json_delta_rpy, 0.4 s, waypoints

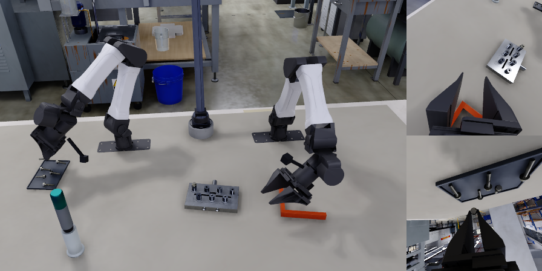R 167 -548 52, -12 -73 -67, 98 -20 4, 14. L 466 160 89, 21 -73 -65, -96 -26 -1, 45. Camera 1211 -80 847, -81 6 -58, 8 100 -1

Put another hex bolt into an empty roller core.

{"right": {"position": {"x": 129.2, "y": 49.8, "z": 15.7}, "rotation": {"roll": 14.2, "pitch": -16.0, "yaw": 12.0}, "grip": 0.14}, "left": {"position": {"x": -0.1, "y": 0.0, "z": -0.2}}}
